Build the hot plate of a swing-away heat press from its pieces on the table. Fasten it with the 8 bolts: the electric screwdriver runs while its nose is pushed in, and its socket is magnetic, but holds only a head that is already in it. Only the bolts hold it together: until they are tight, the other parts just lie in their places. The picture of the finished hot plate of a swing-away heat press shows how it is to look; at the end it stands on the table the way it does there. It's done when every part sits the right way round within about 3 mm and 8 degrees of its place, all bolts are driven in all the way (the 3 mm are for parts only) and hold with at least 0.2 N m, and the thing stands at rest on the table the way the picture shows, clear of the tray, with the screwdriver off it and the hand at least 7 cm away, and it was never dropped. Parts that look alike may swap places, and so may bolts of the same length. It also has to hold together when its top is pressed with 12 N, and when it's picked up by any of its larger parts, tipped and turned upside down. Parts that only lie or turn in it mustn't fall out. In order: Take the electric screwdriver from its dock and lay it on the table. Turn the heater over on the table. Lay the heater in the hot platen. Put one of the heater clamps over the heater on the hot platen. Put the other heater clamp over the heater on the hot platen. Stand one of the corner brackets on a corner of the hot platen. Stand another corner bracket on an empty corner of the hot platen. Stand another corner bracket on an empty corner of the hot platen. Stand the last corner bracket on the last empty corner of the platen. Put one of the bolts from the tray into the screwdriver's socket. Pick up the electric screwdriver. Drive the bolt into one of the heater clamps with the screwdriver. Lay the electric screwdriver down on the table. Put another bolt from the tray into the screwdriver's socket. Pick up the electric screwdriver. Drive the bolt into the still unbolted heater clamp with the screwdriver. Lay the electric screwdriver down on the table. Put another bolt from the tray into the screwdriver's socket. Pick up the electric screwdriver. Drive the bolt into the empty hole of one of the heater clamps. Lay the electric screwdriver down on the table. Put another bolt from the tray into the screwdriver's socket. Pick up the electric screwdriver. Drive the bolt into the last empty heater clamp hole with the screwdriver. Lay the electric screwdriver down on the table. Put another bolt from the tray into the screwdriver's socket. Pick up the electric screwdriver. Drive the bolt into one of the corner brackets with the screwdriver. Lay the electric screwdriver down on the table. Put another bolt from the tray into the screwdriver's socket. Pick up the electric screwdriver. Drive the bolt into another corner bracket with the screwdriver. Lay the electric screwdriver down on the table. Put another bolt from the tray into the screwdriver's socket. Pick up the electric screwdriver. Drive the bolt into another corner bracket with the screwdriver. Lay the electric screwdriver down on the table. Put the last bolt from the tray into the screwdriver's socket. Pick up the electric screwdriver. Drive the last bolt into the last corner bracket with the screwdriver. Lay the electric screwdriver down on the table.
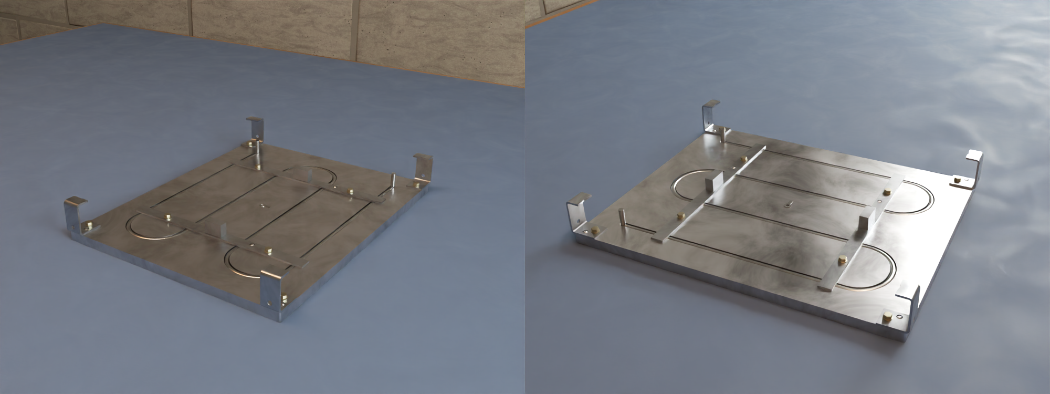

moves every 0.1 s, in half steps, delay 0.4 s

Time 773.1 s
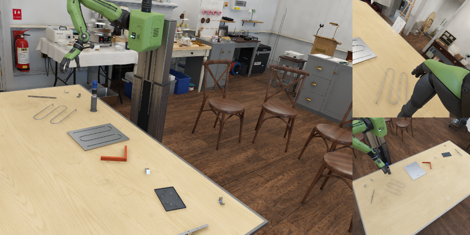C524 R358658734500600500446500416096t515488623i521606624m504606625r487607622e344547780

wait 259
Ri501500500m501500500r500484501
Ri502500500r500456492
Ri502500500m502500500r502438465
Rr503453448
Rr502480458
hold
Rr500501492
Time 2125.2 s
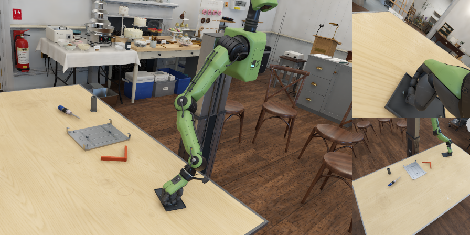C524 R529725522496600498412495453000t518538607i519555608m506543574r490540566e533635592

Rt500503499m500500497r500500497
Rm500500497r500500497
Rt500503499m500500497
Rm500500497r500501498
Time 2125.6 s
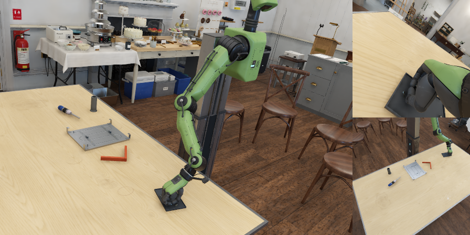C524 R529725522496600498412496453000t518537606i519552607m506543572r490540564e533635592

Rm500500497r500501498
hold
Rr500501499
hold
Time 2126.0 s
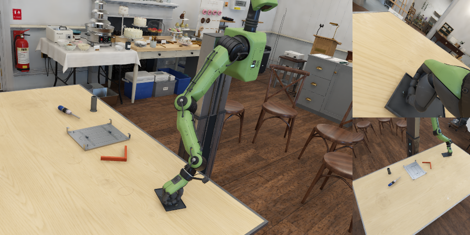C524 R529725522496600498412496453000t517537606i519552607m506544569r490540561e533635592

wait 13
R498500500
R499500506
R502500513500502500500
R504500515
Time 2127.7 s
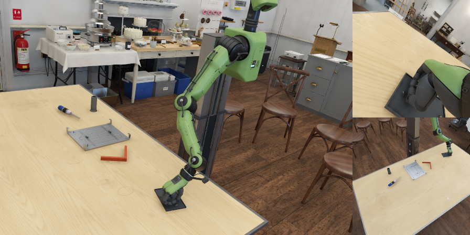C524 R529725522496600498412495453000t517538606i519552607m506544566r490542559e533635592

R506500515
R504500515500502500500t501503499
R504502515
R504502515500502500500
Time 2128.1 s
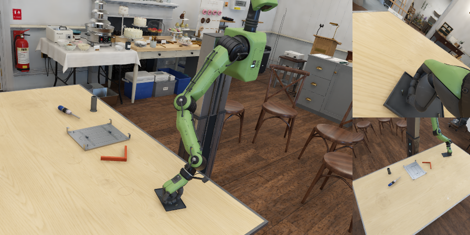C524 R529725524496600498411496454000t517538606i519552607m506544566r490542559e532635593

R504500515i500498500
R504500515500502500500
R501500516502502500500
R503502517502502500500i500497499
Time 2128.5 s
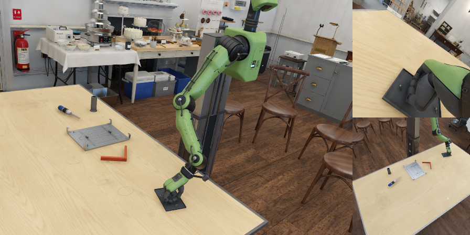C524 R530725527496600498411496455000t518538606i519552607m506544566r490542559e531635595

R503502517500502500500t500503498
R504500515500504500500
R504500515t500503499m500501500
R504500515500502500500
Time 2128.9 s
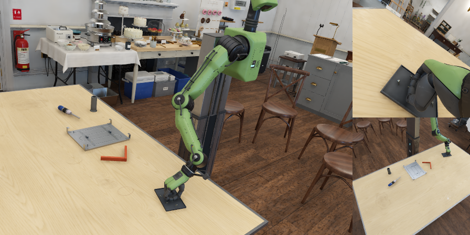C524 R530725530496600499410496456000t518539606i519551607m506544566r490542559e530634597

R506500515500502500500
R505500509
hold
hold
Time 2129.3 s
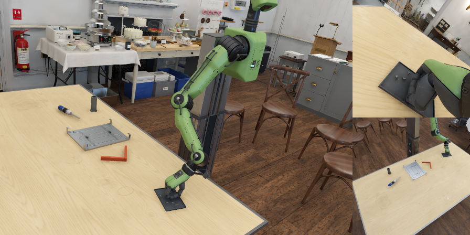C524 R531725534496600499409496458000t518539606i519551607m507544566r490542559e529635599

R500500500500500500500
hold
R500500502
Rt500501499i500499499m500500502r500500501
Rt500498500i499504500m500499505r500499504
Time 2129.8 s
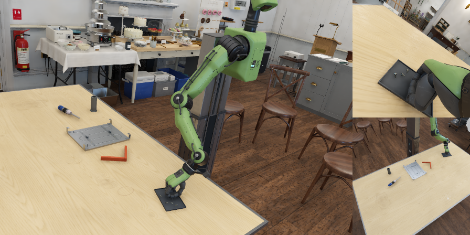C524 R531725535497600500409497458000t518539606i519551607m507544566r490542559e528635600

Rt500495500i499508500m500500505r500498506
Rt500495501i499508501m500501504r500499505
Rm500500502r500500503
Rt500498500m500500502
Ri500501500r500500501
Rm500500502
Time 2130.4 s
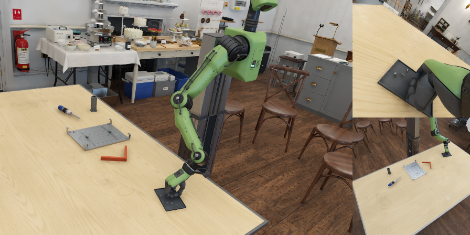C524 R531725535497600500409497458000t518538606i519555607m507544570r490541563e528635600

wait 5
R500494502
R499486504500500502500
R497476508497500504500
R494470511495500503500
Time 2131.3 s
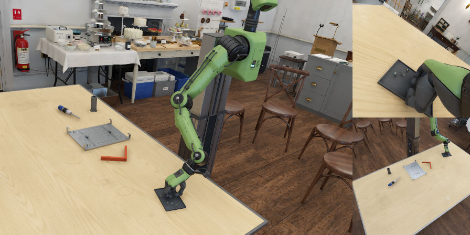C524 R531725535497600500409497459004t518534606i518560608m507544574r490540566e528635600

R491468519495498503500
R488470524497498504500
R488476524497498504500
R488484520
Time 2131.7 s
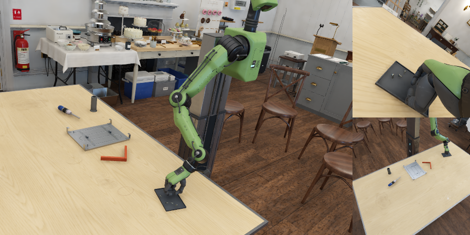C524 R531721536495600498409495459004t518534606i518560608m507544574r490540566e526633601

R494492513
hold
hold
hold
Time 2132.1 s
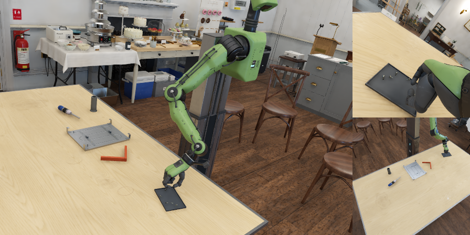C524 R528716541493600496410492458004t518534606i518560608m507544574r490540566e519628603

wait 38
R502488500498500502500
R506468501495500503500
R499464494495492503500
R486478485500480502500
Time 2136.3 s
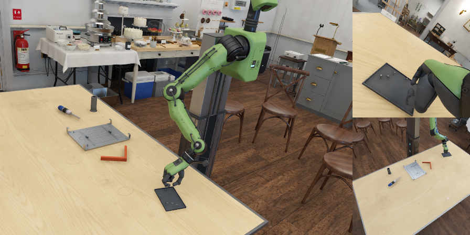C524 R528715542493600496410491458004t518534606i518560608m507544574r490540566e518627604

R477494478502472500500
R480502476504468499500
R482504475504464499500
R484504477504464499500
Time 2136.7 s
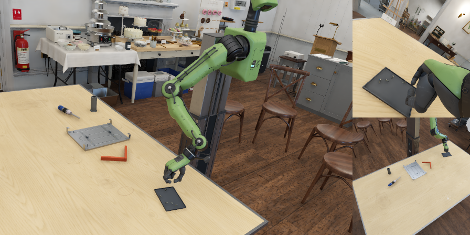C524 R528710541491599493412489454004t518534606i518560608m507544574r490540566e515624603

R481504479504464499500
R481502479504464499500
R479500478504464499500
R481500481504464499500
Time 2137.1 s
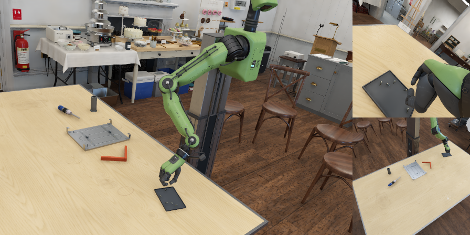C524 R523710536493600494425491434004t518534606i518560608m507544574r490540566e510618601

R481500482506464499500
R482500485506464499500
R482498487504466499500
R482498489504466499500
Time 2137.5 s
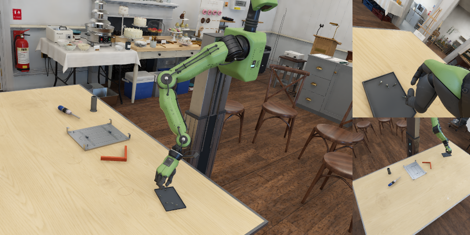C524 R519711532495600496444494417004t518534606i518560608m507544574r490540566e507612598

R479498490504464499500
R479498492505464497500
R479498494505464497500
R478498500503464496500
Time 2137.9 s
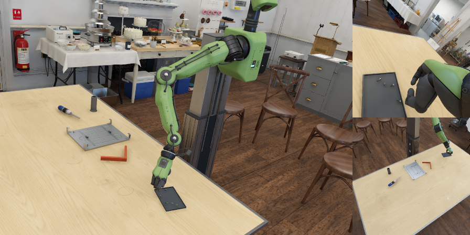C524 R515711529497600499467498405004t518534606i518560608m507544574r490540566e505607595

R477498504503464494500
R475498506501466494500
R471500513499466494500
R472504524497466491500
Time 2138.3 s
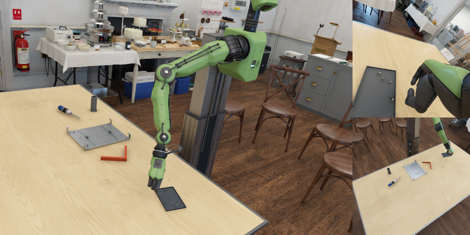C524 R511710528498600502493502400004t518534606i518560608m507544574r490540566e504603593

R472508532496468489500
R475512538494474489500
R482512531493484493500
hold
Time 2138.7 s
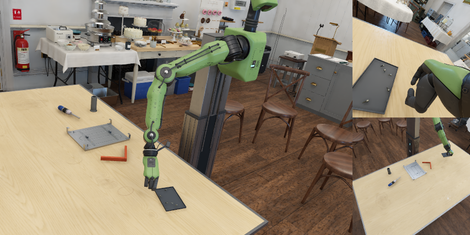C524 R505710530502600503519502402004t518534606i518560608m507544574r490540566e504603594

R499502504500498500500
hold
R500498500500500500500
hold
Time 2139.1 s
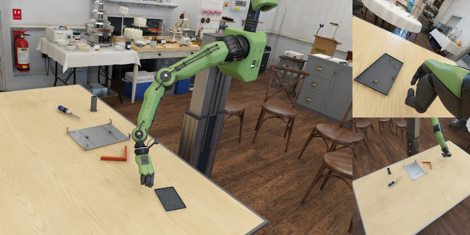C524 R500713536508600499534496406004t518534606i518560608m507544574r490540566e505609598

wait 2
B504500500
B517500500
B533500500
B544500500
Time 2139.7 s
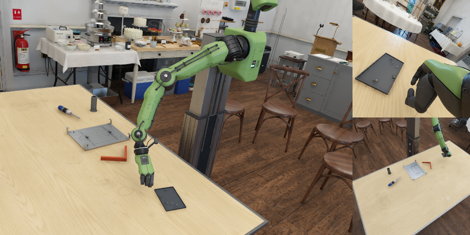C524 R500712536508600499535496406004t518534606i518560608m507544574r490540566e506609598

B545500500
B537500500
B521500500
hold
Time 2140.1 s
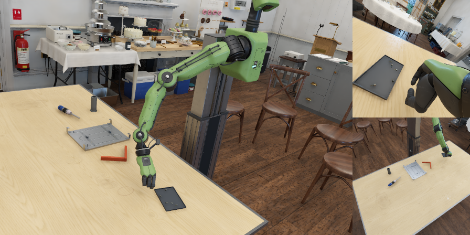C524 R504712532508600499534496406004t518534606i518560608m507544574r490540566e510609593

hold
hold
hold
hold
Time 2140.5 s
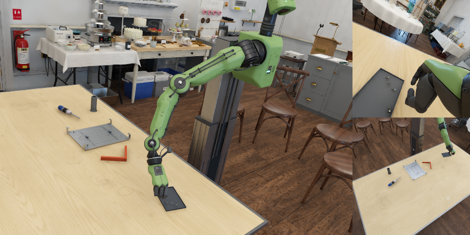C524 R516713519507600500535497406004t518534606i518560608m507544574r490540566e520609582

hold
hold
hold
hold
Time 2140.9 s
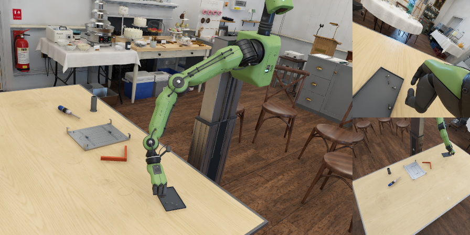C524 R515712521508600499534496406004t518534606i518560608m507544574r490540566e520609582

hold
hold
hold
hold
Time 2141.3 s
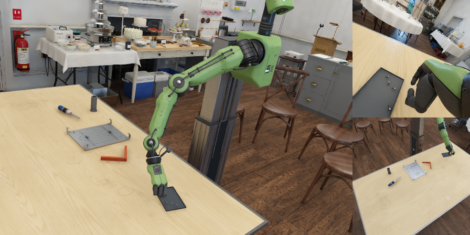C524 R515712521508600499534496406004t518534606i518560608m507544574r490540566e520609582

hold
hold
hold
hold
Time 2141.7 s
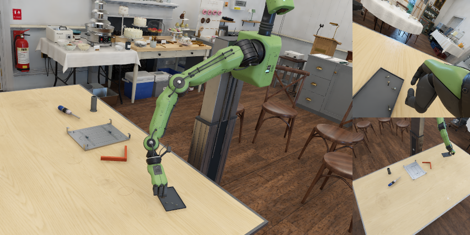C524 R515712521508600499534497406004t518534606i518560608m507544574r490540566e520609582

hold
hold
hold
hold
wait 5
